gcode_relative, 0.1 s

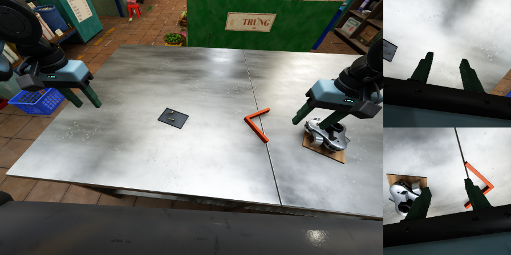R 461 -327 152, 0 0 -100, 19 98 0, 62. L 489 333 171, 1 0 -100, -1 100 0, 49. Base. Camera 211 4 458, 58 3 -82, 5 -100 0

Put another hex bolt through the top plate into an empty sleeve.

M100 (base) 0.8 4.5 0.0
